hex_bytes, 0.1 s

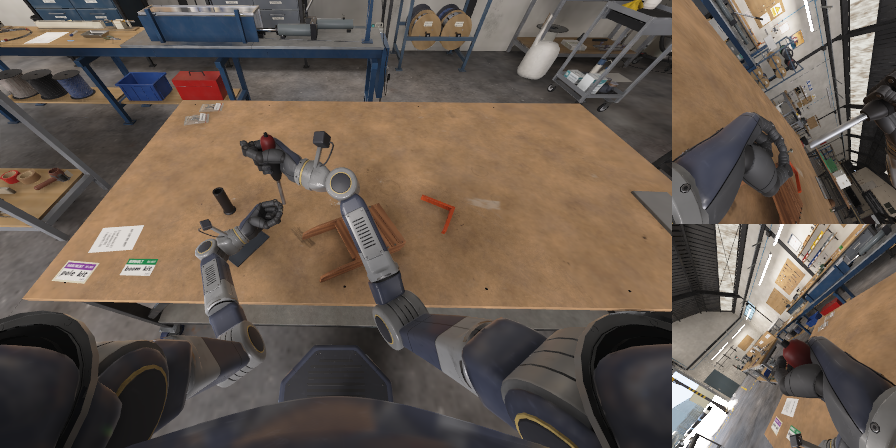R -211 318 398, -97 -2 -23, -23 -5 97, 0, tips 35 65 102, 20 39 67, 5 38 67, -10 33 63, -22 31 60. L -154 530 414, 99 -17 0, 0 0 -100, 0, tips 18 -41 106, 19 -53 107, 7 -45 63, -10 -43 56, -22 -42 51. Base. Head 0 55. Camera 699, 0 82 57, 100 0 0

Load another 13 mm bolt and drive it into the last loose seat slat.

7E0807821800800800FFF8008008008008008008008008008008008008008008007FF80080A80280F800FFF800800800800800800800800800800800800800800800800800800800800
